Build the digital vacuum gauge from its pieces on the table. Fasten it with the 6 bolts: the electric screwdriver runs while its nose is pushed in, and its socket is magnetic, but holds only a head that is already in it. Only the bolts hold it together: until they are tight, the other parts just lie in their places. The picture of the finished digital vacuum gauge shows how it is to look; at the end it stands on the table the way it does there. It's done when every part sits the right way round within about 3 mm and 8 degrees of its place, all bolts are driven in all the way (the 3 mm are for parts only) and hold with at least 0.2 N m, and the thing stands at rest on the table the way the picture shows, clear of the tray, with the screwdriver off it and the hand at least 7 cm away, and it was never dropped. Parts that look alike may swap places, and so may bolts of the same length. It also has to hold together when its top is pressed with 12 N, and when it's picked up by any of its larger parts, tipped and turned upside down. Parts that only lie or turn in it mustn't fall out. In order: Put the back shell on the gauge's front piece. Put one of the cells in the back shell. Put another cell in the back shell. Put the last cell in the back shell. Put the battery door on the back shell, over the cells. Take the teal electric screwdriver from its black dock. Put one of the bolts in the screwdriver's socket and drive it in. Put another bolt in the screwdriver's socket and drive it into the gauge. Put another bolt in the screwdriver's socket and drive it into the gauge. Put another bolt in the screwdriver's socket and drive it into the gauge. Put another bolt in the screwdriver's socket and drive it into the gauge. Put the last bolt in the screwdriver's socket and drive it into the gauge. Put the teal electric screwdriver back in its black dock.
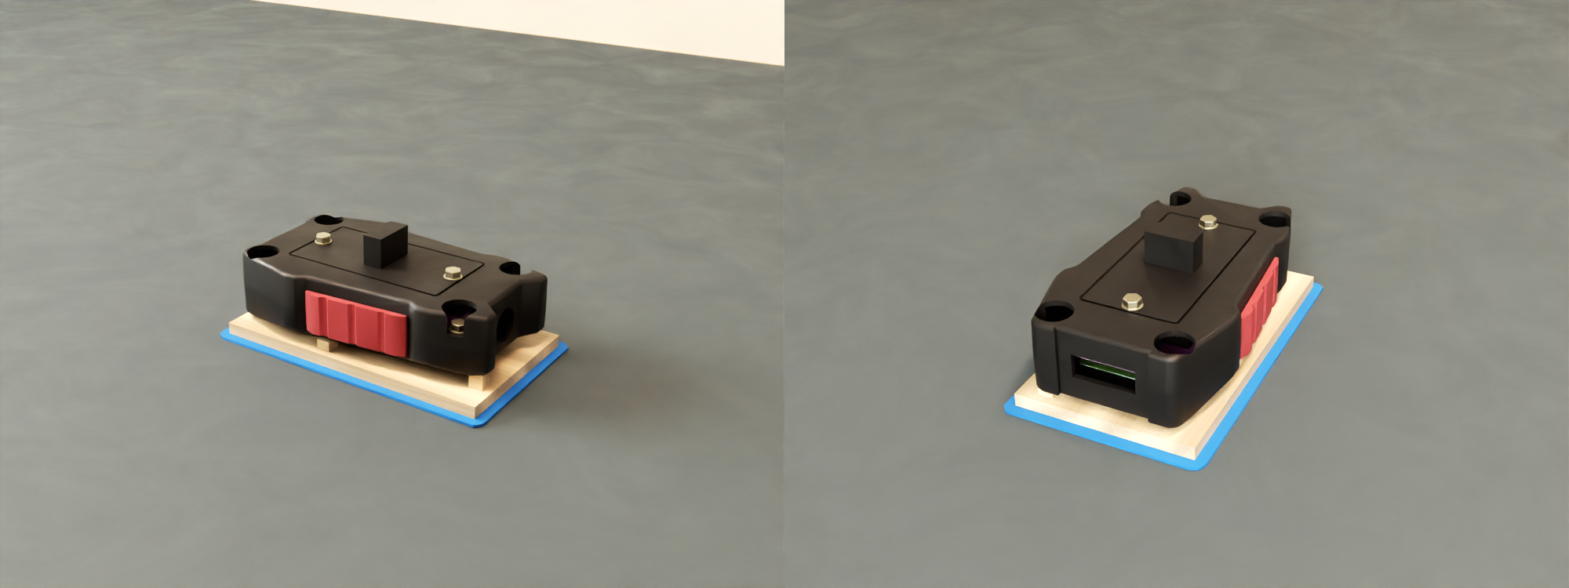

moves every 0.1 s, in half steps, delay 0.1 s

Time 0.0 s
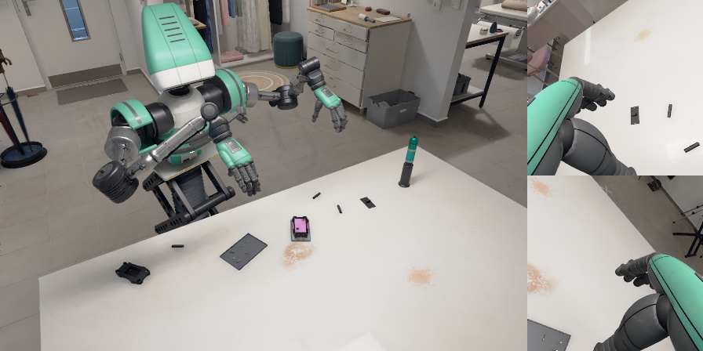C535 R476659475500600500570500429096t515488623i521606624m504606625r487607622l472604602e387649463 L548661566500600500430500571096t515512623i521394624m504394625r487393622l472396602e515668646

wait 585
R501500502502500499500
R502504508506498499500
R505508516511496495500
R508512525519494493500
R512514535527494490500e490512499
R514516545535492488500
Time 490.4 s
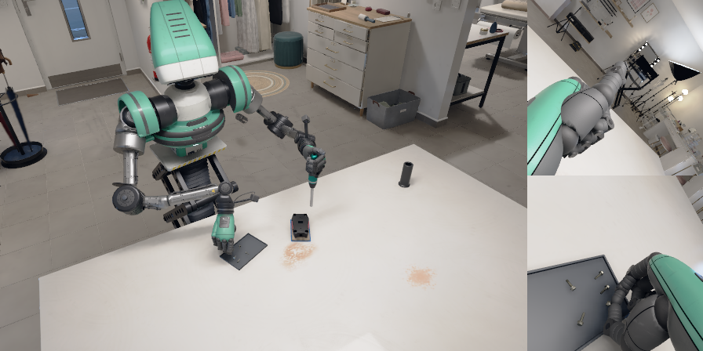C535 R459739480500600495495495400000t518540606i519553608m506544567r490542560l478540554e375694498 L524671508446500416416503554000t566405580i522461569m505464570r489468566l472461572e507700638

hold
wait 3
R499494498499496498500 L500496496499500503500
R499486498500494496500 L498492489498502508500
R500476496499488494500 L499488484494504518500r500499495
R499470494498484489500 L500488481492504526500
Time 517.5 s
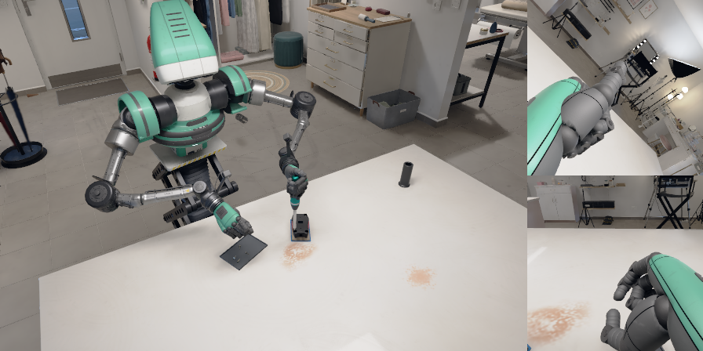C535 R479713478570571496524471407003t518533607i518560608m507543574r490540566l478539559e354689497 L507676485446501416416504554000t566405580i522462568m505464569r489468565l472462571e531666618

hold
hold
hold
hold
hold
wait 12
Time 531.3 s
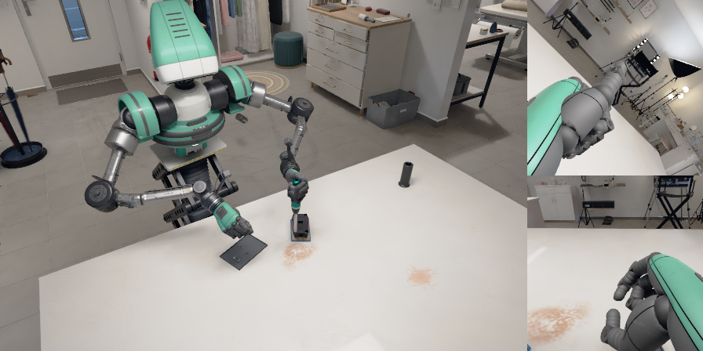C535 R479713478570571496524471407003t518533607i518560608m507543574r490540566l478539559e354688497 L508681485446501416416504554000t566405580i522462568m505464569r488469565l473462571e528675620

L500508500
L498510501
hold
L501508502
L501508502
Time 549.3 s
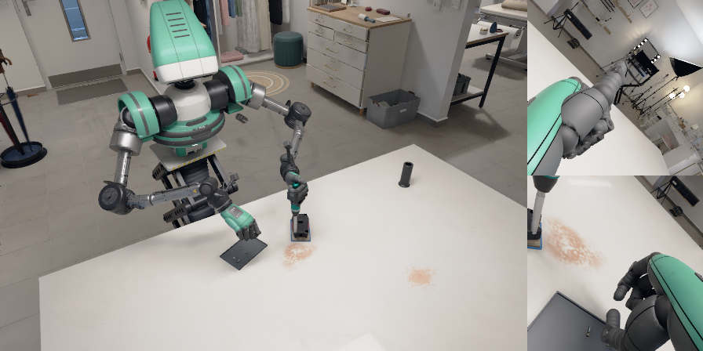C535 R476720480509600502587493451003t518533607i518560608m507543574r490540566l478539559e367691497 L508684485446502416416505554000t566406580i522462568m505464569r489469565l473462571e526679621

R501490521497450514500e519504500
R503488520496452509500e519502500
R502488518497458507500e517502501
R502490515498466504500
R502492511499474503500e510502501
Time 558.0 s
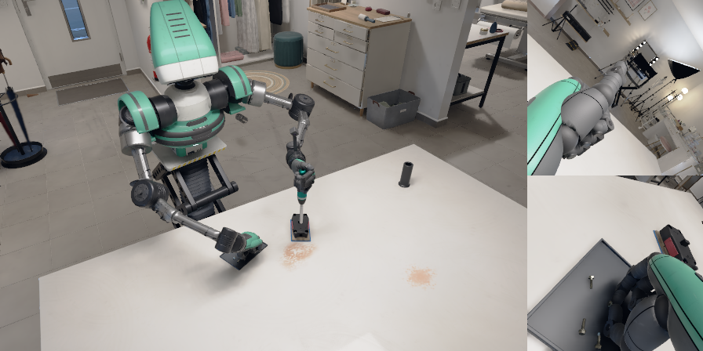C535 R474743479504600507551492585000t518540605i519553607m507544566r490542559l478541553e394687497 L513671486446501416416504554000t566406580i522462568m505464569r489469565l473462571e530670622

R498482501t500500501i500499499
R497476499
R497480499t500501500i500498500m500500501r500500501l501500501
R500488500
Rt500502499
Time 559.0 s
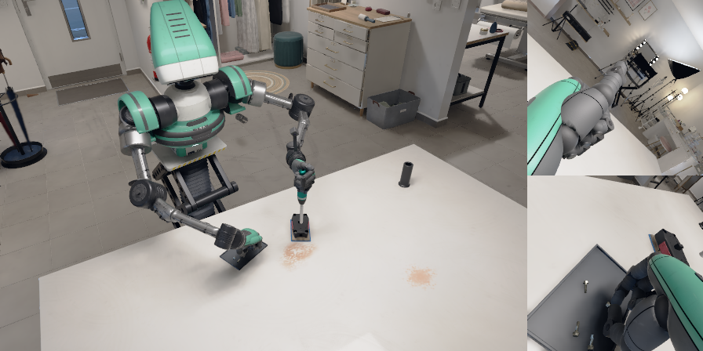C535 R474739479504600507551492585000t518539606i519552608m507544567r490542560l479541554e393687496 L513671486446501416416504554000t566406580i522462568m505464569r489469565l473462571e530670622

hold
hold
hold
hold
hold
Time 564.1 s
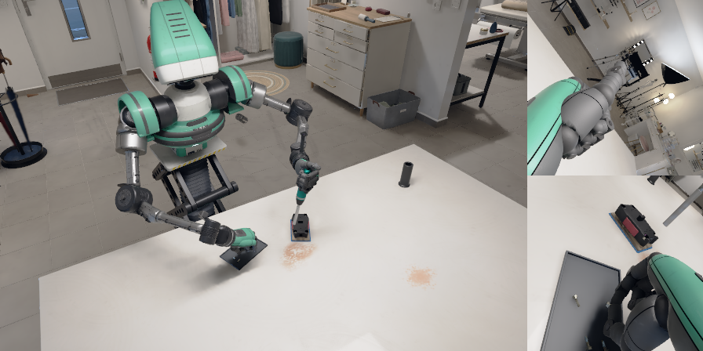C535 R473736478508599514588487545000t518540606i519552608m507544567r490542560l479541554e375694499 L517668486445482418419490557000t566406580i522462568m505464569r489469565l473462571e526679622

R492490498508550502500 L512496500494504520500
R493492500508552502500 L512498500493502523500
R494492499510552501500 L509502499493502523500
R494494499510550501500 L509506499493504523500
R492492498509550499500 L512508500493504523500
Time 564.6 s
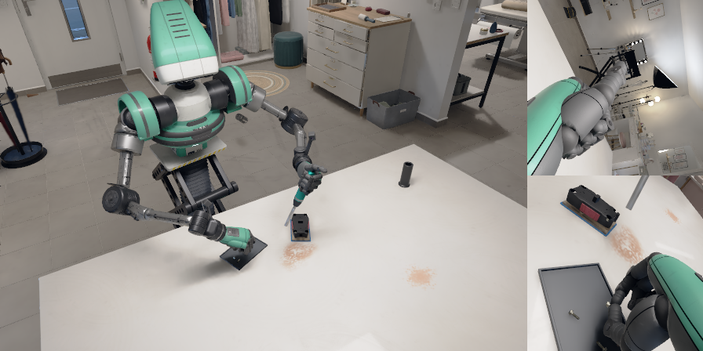C535 R471734478513598517599487500000t518540606i519552608m507544567r490542560l479541554e364696501 L520667486448466422424478561000t566406580i522462568m505464569r489469565l473462571e520689620

R489490497511550495500 L511510498493504523500
R485488495514548492500 L508512498492504521500
R483492496515548491500 L507516496493502523500
R483498496516548488500 L506522494493502523500
R483502496516548488500 L506524491493504523500
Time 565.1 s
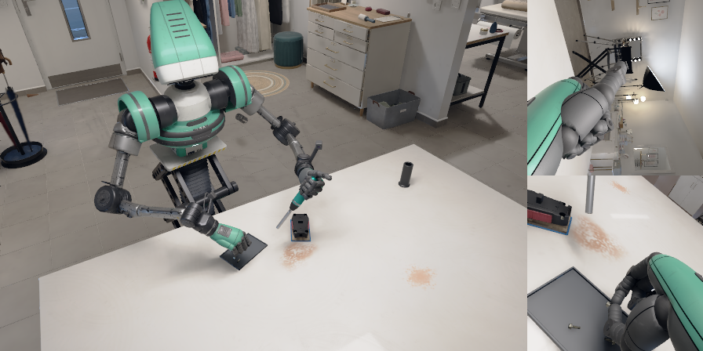C535 R469731477526595520589484457000t518540606i519552608m507544567r490542560l479541554e354700507 L523671485454451426431467565000t566406580i522462568m505464569r489469565l473462571e510700617

R482502494515548486500 L505528492493504523500e442542475
R481502495514546484500 L503526493491504524500e445538475
R479502496514546480500 L500526493493504523500
R477502497512546478500 L499522491492502521500
R477498497511546479500 L500520493494502520500
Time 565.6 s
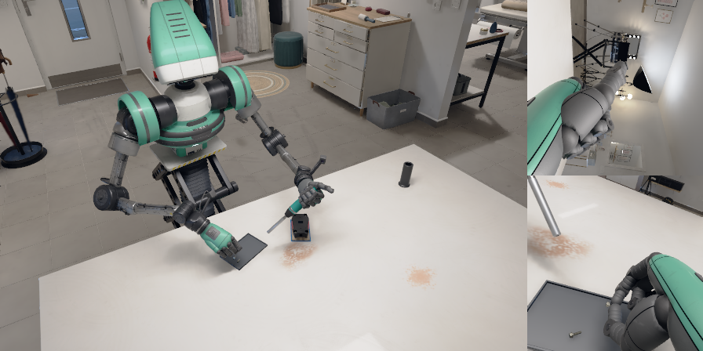C535 R464732475548586516560481422000t518540606i519552608m507544567r490542560l479541554e349707522 L524677483462437432441459570000t566406580i522462568m505464569r489469564l473462571e497709610

R477498497510544478500 L500518493495502519500
R480498498506544475500 L501514494497502514500
R482500502503542475500 L502510496497502511500
R483498503503536477500 L501506497e482506490
R487498501501528483500 L502502499
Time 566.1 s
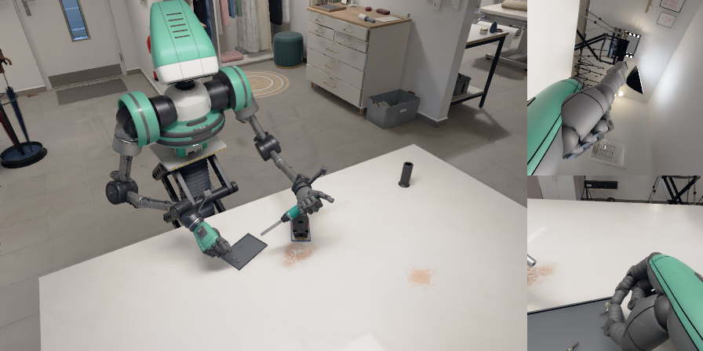C535 R460731474568573499522478405000t518540606i519552608m507544567r490542560l479541554e352716546 L525681482469430436448455573000t566406580i522462568m505464569r489469564l473462571e491711607

R493498500500518488500i501497498 L498500501501500502500
R497500499501510494500 L500498500
hold
hold
hold
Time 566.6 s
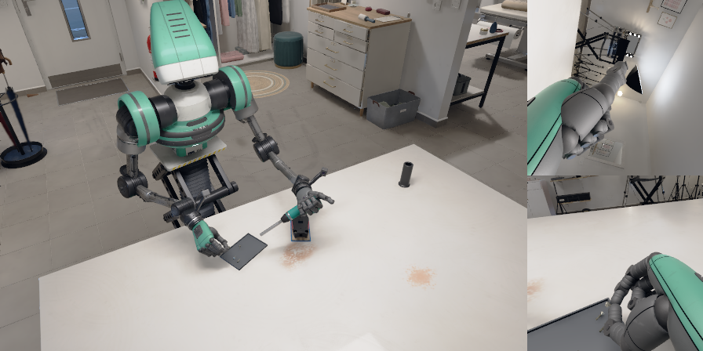C535 R458730473573568492510478403000t518540606i520552608m507544567r490542560l479541554e355717554 L525682482470430436449455573000t566406580i522462568m505464569r489469564l473462571e491711606

hold
Rt501502499 L498498501
hold
hold
hold
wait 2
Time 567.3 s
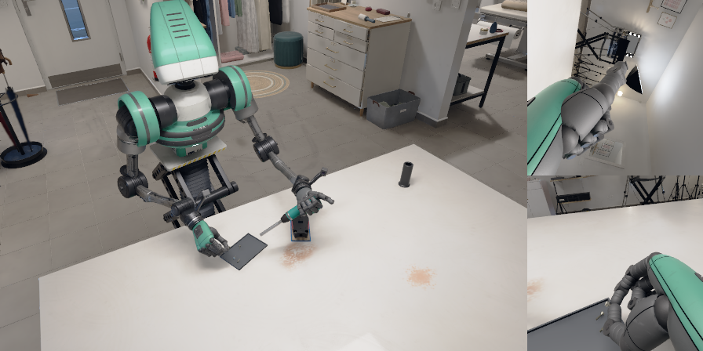C535 R459730473573568492510478403000t518540606i520552608m507544567r490542560l479541554e355717554 L525682482470430436449455573000t566406580i522462568m505464569r489469564l473462571e490711606

hold
hold
hold
hold
hold
Ri500498499
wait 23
Rt500503498
hold
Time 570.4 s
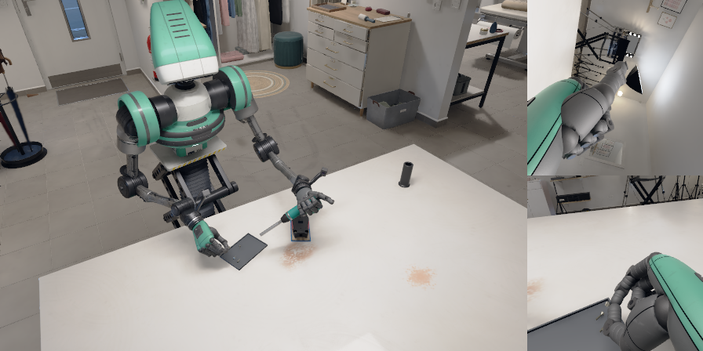C535 R458730473573568492510478403000t518540606i519552608m507544567r490542560l479541554e355717554 L525682482470430436449455573000t566406580i522462568m505464569r489469564l473462571e490711606

hold
hold
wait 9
R497500499t500502499
R489504497t500501500i500499500
R475508494t500499500i500501500 L500496500500500500500
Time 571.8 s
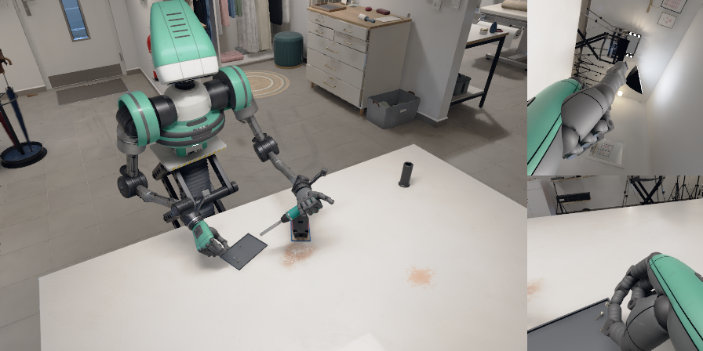C535 R458731473572568492510478403000t518540606i519552608m507544567r490542560l479541554e354717553 L525682482470430436449455573000t566406580i522462568m505464569r489469564l473462571e490711606

R467504488t500498500i500502500 L501484506501500494500
R461496482t500497500i500503500 L505468516505498485500
R454480472t500497500i499505500m500500503r500500502l500500502 L508452528509496476500
R447470464m500499504l500498503 L510444536512494469500
R449464463m500499505r500500502 L510440539512494467500
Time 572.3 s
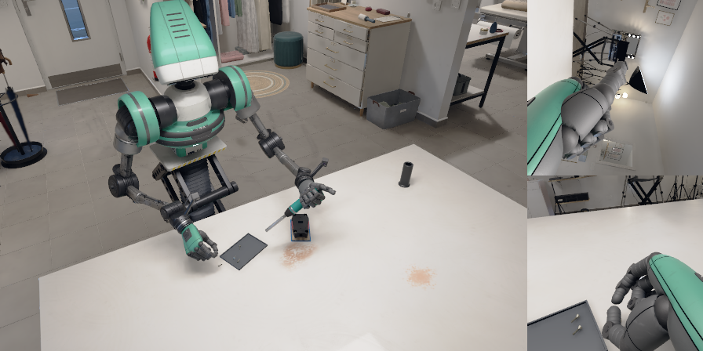C535 R449729468573568492510478403000t518537606i519556608m507544569r490542561l479540556e347715551 L526675485463437432442459570000t566406580i522462568m505464569r489469564l473462571e497709611

R456466466m499500502r500500502l500499502 L508440540511494465500
R468470475m499500502r500500502l500500502 L507444538511494465500
R478480483m500500502r500500502 L505448535511494465500
R489490493 L504454533514496466500
Rr500499501 L501460532513496464500
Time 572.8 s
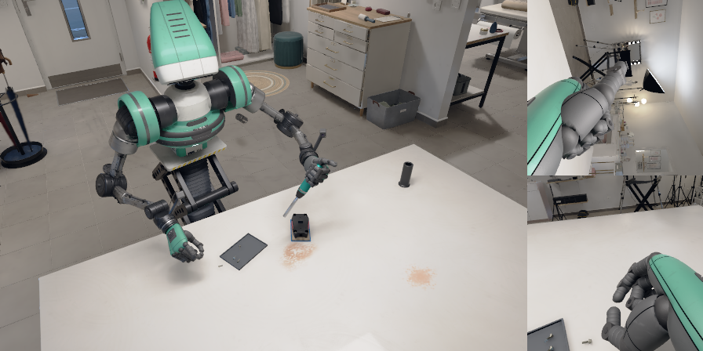C535 R440722461572568492510478403000t518536606i518558608m506543574r490542564l478539559e338710543 L527662495449461423426474562000t566406580i522462568m505464569r489469564l473462571e521686629

L501466532513494464500
Rr500499501 L500474531511494465500
L501480528511494465500
L500488523513496464500
L502492522512494467500
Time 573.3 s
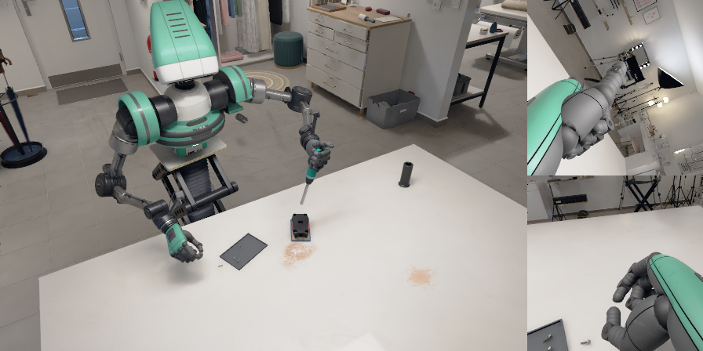C535 R440722461573568492510478403000t518536606i518558608m507543574r490540565l478539559e338710543 L527657502445486418418492556000t566406580i522462568m505464569r489469564l473462571e530663639

L502494522511494472500
L500496519510496478500
L500498512507500484500
L499500506
L499500503502500496500
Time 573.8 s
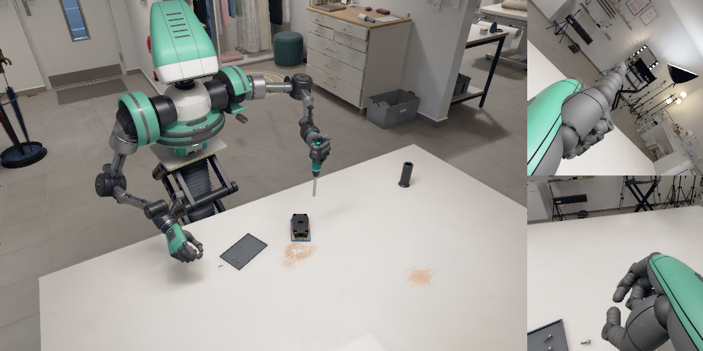C535 R440722461573568492510478403000t518536606i518558608m507543574r490540565l478539559e338710543 L527657506446500416416503554000t566406580i522462568m505464569r489469564l473462571e530655643

hold
hold
hold
hold
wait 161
R504500502498492504500
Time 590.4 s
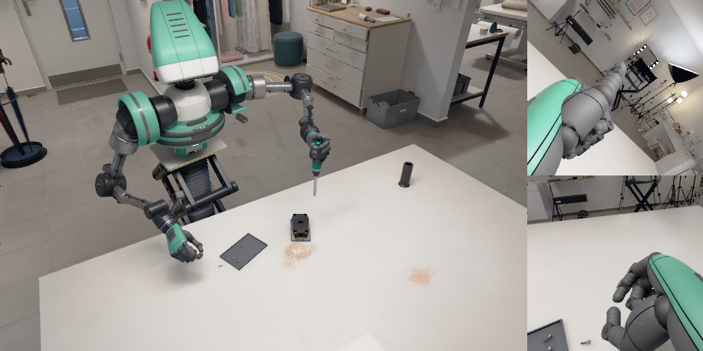C535 R440722461572568492510478403000t518536606i518558608m507543574r490540565l478539559e338710543 L527657506447500415416503553000t566406580i522462568m505464569r489469564l473462571e530654643

R514502508497480511500
R524504513495464519500e461448409
R533506520496448528500
R538504524492438533500
R541502529488436533500e504428385
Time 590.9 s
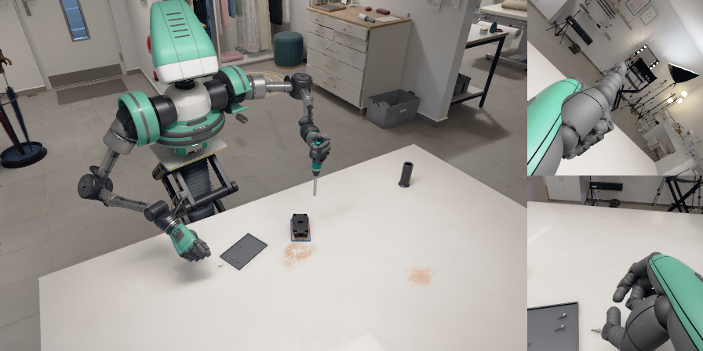C535 R446724466558581512546479414000t518536606i518558608m507543574r490540566l478539559e331696520 L527656506447501415415503553000t566406580i522462568m505464569r489469564l473462571e530654643

R545498531484436531500
R548498536480436529500
R548496536476434526500 L501498502
R546500540475434525500
R546508540473434521500
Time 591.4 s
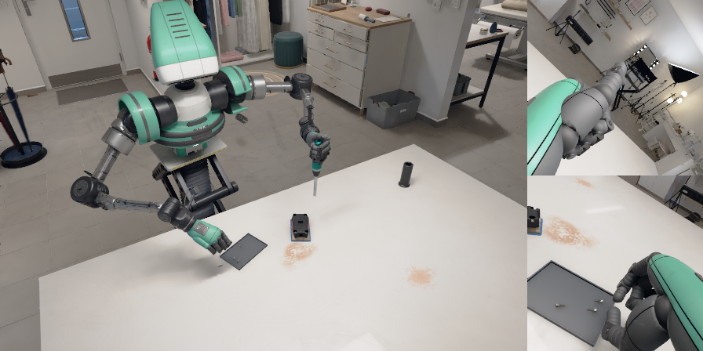C535 R457725475525595519589485457000t518536606i518558608m507543574r490540566l478539559e343689502 L527656506447500415415503553000t566406580i522462568m505464569r489469564l473462571e530655643

R544522541468436517500
R542532538468438513500
R535538535470444509500
R525538525478458506500
R512536516489480502500
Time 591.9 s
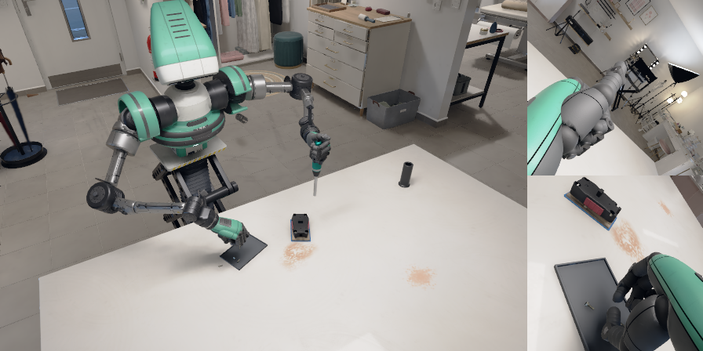C535 R465732483509600503599491506000t518536606i518558608m507543574r490540566l478539559e355691499 L527657506447500415415503553000t566406580i522462568m505464569r489469564l473462571e530655643

R504526507497494499500
R499514503
hold
hold
R500498500
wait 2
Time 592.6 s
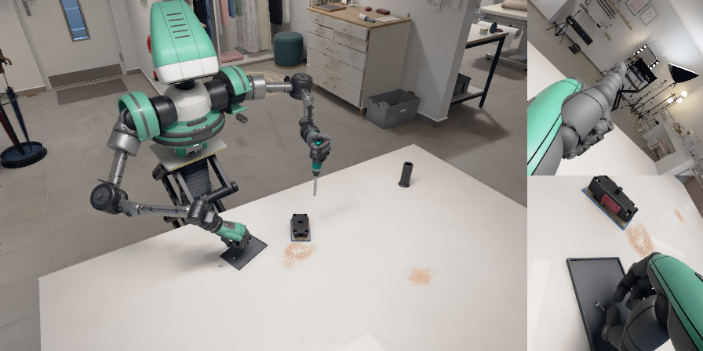C535 R466737484508600501599491512000t518536606i518558608m507543574r490540566l478539559e357693499 L527657506447500415416503553000t566406580i522462568m505464569r489469564l473462571e530655643

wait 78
R499502503
R500512507500498500500
R502522511498496501500
R502524511
R501518506500498500500
R502514503
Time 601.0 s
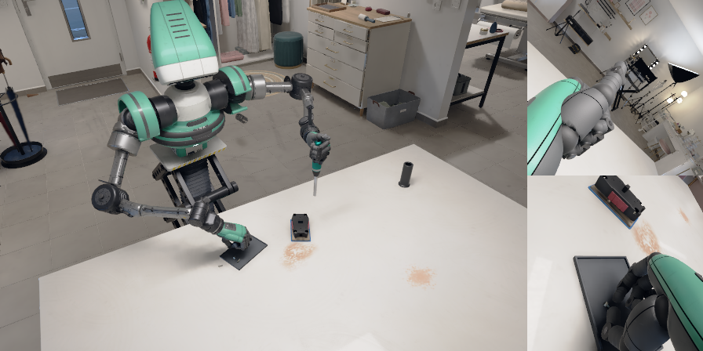C535 R467741486508600501599492514000t518536606i518558608m507543574r490540566l478539559e358694500 L527657506447500415416503553000t566406580i522462568m505464569r489469564l473462571e530655643

R501510502
R499506503
R498502501
Rt499500500
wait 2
Rt500502500i500496500
Rt501504500i501495500
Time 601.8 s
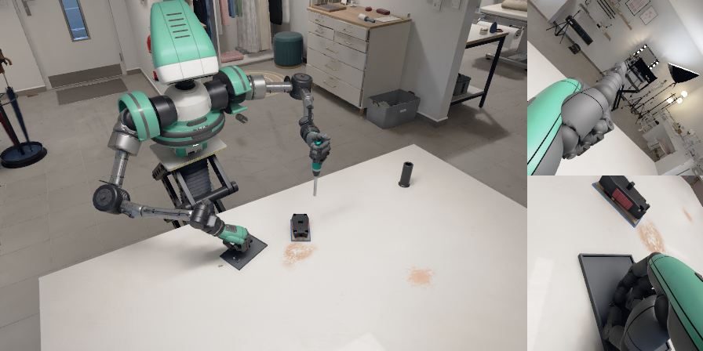C535 R467743486508600501599492514000t517536606i518558608m507543574r490540566l478539559e358695501 L527657506447500415416503553000t566406580i522462568m505464569r489469564l473462571e530655643

Ri501495499
Rt500499500i500499500
R500500500t500501499i500498499m500500499
Rt501503498i501495498m500500497r500500498l501501498
Rt501505498i501495497r500500497
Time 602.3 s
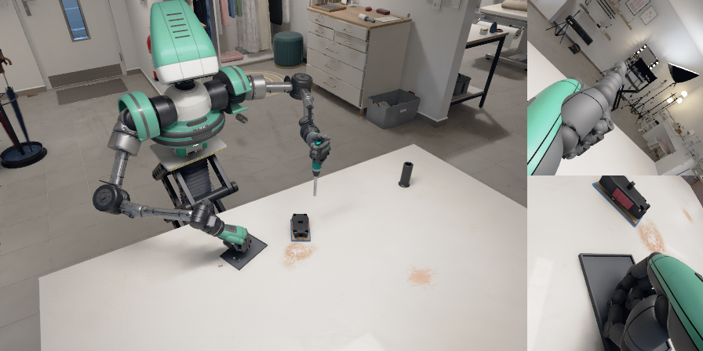C535 R467743486508600501599492514000t518539606i519553608m507543574r490540565l478539559e358695501 L527656506447500415416503553000t566406580i522462568m505464569r489469564l473462571e530655643

Ri501494497m500500497l501501497
Rm500500497r500500497
Rt500505498m500500497r500500497l500500498
Rm500500497l500500498
Ri501495497m500500497r500501497l500500498
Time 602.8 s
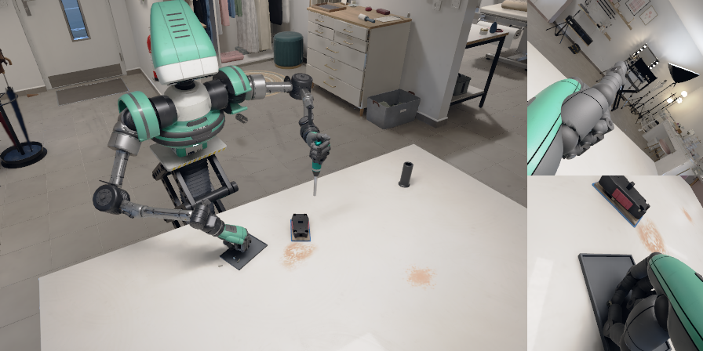C535 R467743486508600501599492514000t518540605i519552608m507543569r490540561l479540555e358695501 L527656506447500415416503553000t566406580i522462568m505464569r489469564l473462571e530655643

Rt501503499i501497498m500500497l500501498
Rm500501498
Rm500501500
Rt500503499r500500501l500500501
Rm500500501
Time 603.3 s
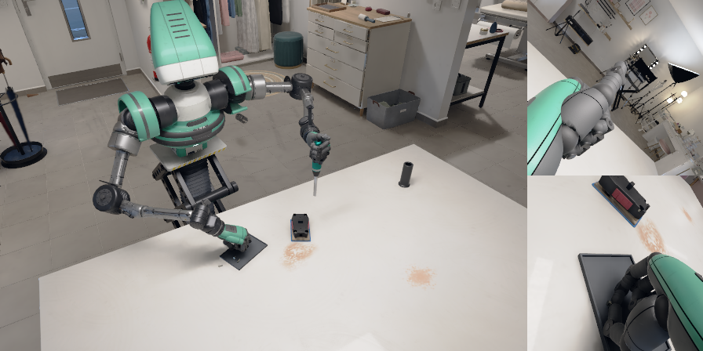C535 R467743486508600501599492514000t518540605i520552608m507544566r490541558l478541553e358695501 L527656506447500415416503553000t566406580i522462568m505464569r489469564l473462571e530655643

hold
Rm500500501
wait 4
R500498500
R500490500
R500482500m500500499r500501499l501500499
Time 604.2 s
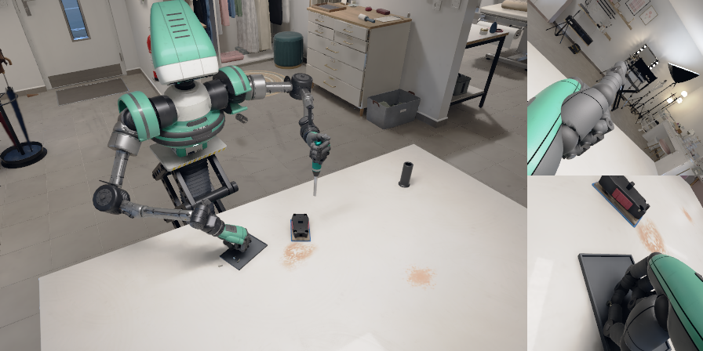C535 R467742486508600501599492514000t518540606i520552608m507544567r490541560l478541554e358694500 L527657506447500415416503553000t566406580i522462568m505464569r489469564l473462571e530655643

R500478500t500502499
R500478500
Ri500498499
R500494500
Rt501501499l500500501
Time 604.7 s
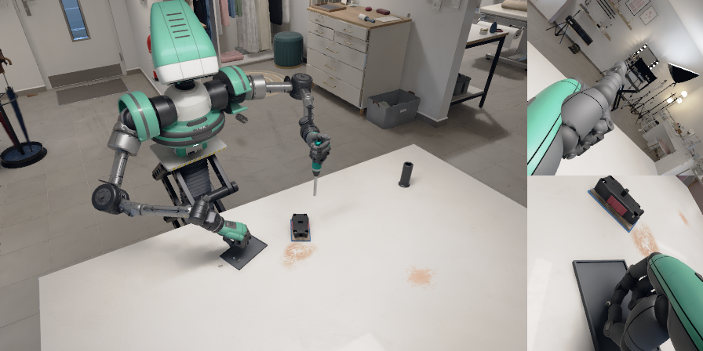C535 R467738486508600501599492514000t517540606i519552608m507544566r490542559l479541553e358694500 L527656506447500415416503553000t566406580i522462568m505464569r489469564l473462571e530655643

Rm500500501r500500501
hold
hold
Rl500499501
Ri500499499m500500501
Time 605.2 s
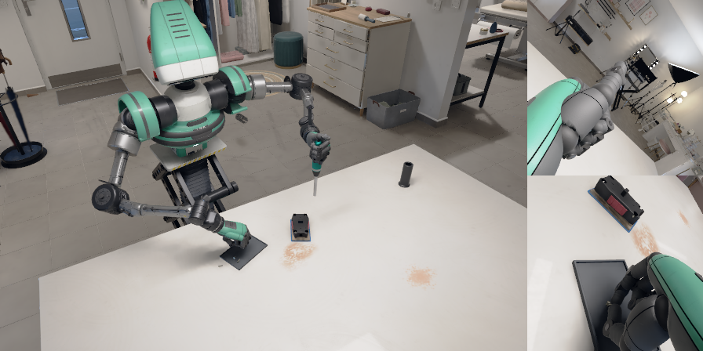C535 R467738486508600501599492514000t518539606i519552608m507544567r490542560l479541554e358694500 L527656506447500415416503553000t566406580i522462568m505464569r489469564l473462571e530655643

Rr500499501
hold
Rt500501500
hold
hold
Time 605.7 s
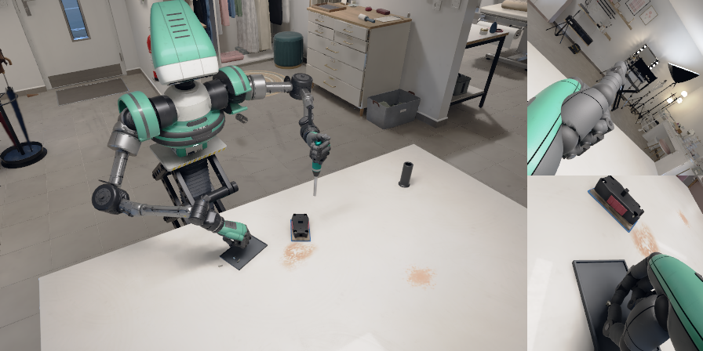C535 R467738486508600501599492514000t518539606i519552607m507544568r490541561l478540555e358694500 L527656506447500415416503553000t566406580i522462568m505464569r489469564l473462571e530655643

hold
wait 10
Rt499501499
hold
hold
hold
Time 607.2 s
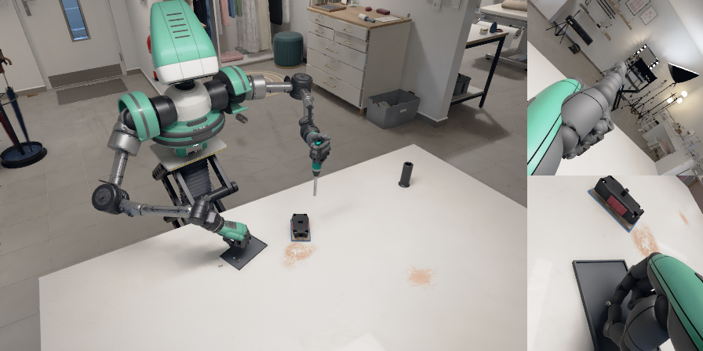C535 R467738486508600501599492514000t517539605i519552607m507544568r490541561l478540555e358694500 L527656506447500415416503553000t566406580i522462568m505464569r489469564l473462571e530655643

hold
hold
hold
hold
hold
hold
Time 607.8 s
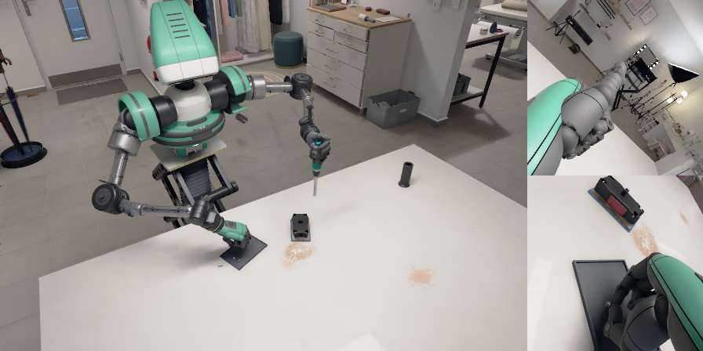C535 R467738486508600501599492514000t517539605i519552607m507544568r490541561l478540555e358694500 L527656506447500415416503553000t566406580i522462568m505464569r489469564l473462571e530655643

hold
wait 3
Rt501502500
hold
hold
hold
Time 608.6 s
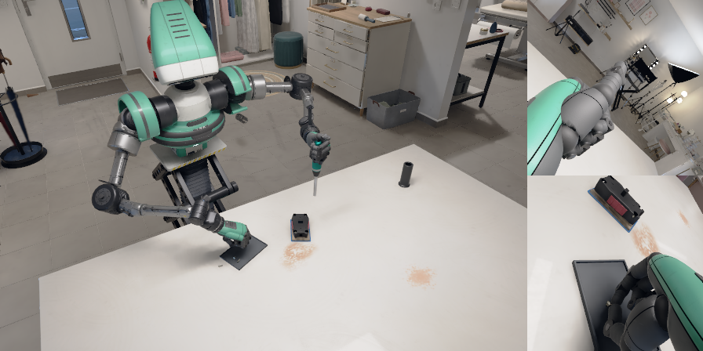C535 R467738486508600501599492514000t518540606i519553607m507544568r490541561l478540555e358694500 L527657506447500415416503553000t566406580i522462568m505464569r489469564l473462571e530655643

hold
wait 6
R499494498504508500500 L499500498499500503500
R497488495508516498500 L499500494498502508500
R493482493511524495500 L498500489495504515500
R492478491516530495500 L499500487494504520500
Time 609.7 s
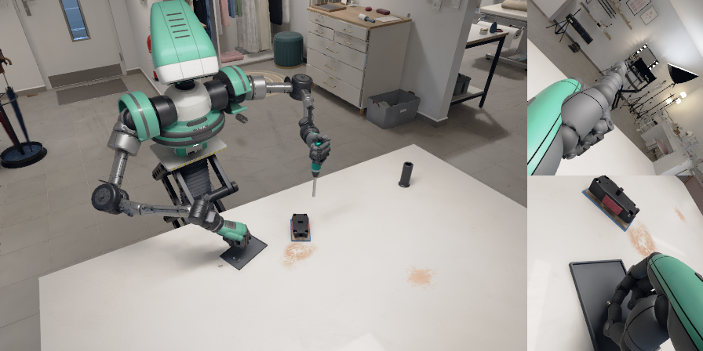C535 R467737485509599504599491506000t518540606i519553607m507544568r490541561l478540555e356694500 L527656505446497416416501554000t566406580i522462568m505464569r489469564l473462571e530657641

R493478488516534495500 L499502484493504523500
R493482488517536494500i500498500 L499502484492504526500
R490486487517534494500 L498504482492504526500
R489486486516534492500t500502499 L500506481492504526500
R490488487515534491500 L501510478491504527500
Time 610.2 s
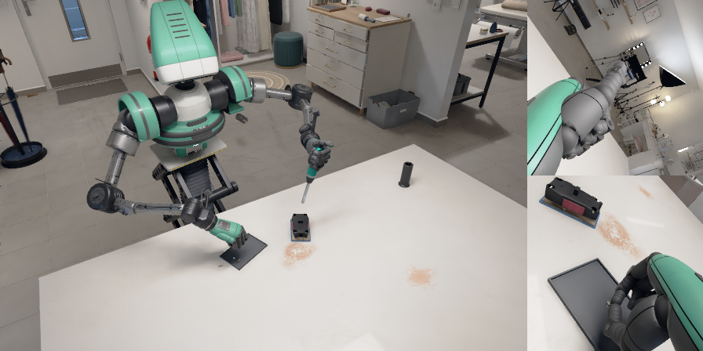C535 R465732482517597515596487475000t518540606i519552608m507544568r490541561l478540555e351694503 L527657501445479419419487558000t566406580i522462568m505464569r489469564l473462571e529669636

R489494490514536489500 L501516478491504527500
R489496490514536489500 L498520478492504526500
R489500490513534490500 L498522478492504526500
R491500489512534488500 L498526478491504527500
R492502491510534487500 L495530477491504527500
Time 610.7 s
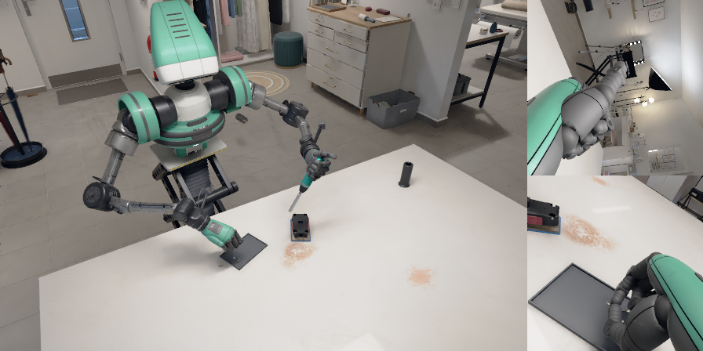C535 R463731480532593520582484445000t518540606i519552608m507544568r490541561l478540555e346697508 L527661495450460424427473563000t566406580i522462568m505464569r489469564l473462571e520689628

R490500492509536485500 L494534475492504526500
R489502493509536485500 L492538472492504526500
R489500493509536485500 L492542472492504526500e429560452
R488500491509534485500 L492544472491504527500e429552452
R490500492507534484500 L493542474491504527500
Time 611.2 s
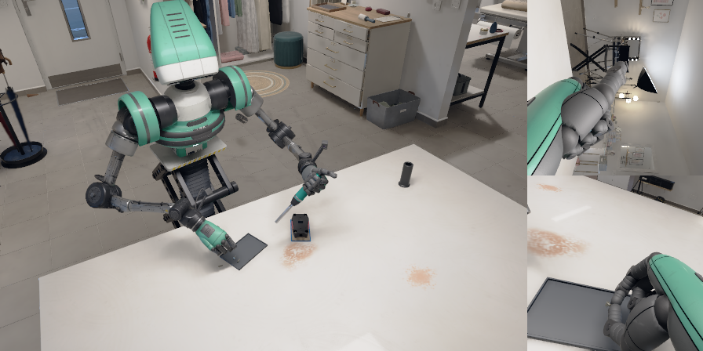C535 R461731477549586515558481421000t518540606i519552608m507544568r490541561l478540555e343704520 L526670488458443429437463568000t566406580i522462568m505464569r489469564l473462571e502706616

R491502494504534483500 L493542474492504526500
R492500495503536482500 L493536476493504523500
R491500496503536482500t500503498 L491532482495502519500
R491500496501532483500 L493524488497502514500
R492498495501530486500 L495512491498500508500
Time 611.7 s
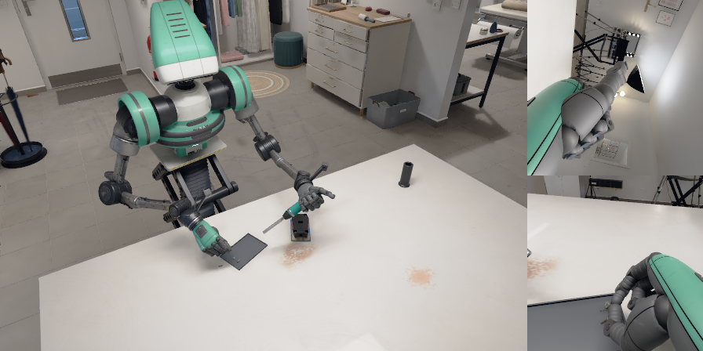C535 R459731474565576501527478406000t517540606i519552608m507544568r490541561l478540555e348713540 L525680483468431435447456573000t566406580i522462568m505464569r489469564l473462571e490712606

R495498496501522490500 L497506495500500504500
R499500498500516493500
R499500498
L500496500
hold
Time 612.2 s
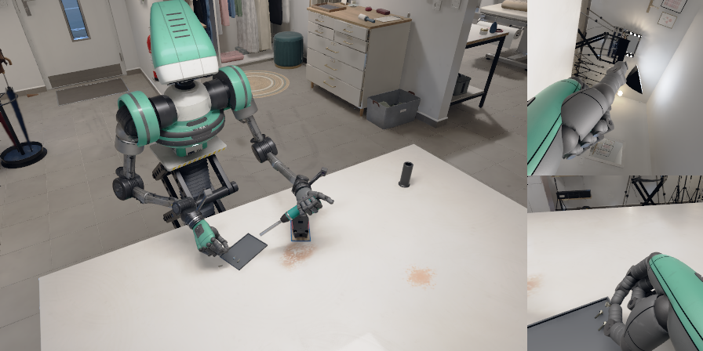C535 R458731473569571491512477403000t517540606i519552608m507544568r490541561l478540555e352716549 L525682482470430436449455573000t566406580i522462568m505464569r489469564l473462571e489712606

hold
hold
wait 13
Ri501498499
hold
hold
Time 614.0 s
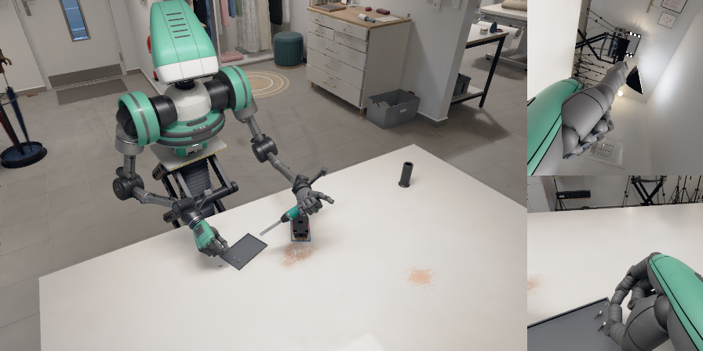C535 R458731473569572491512477403000t517540606i519552608m507544568r490541561l478540555e352716549 L525682482470430435449455573000t566406580i522462568m505464569r489469564l473462571e489712606

hold
hold
hold
Rt501502499i500497498
hold
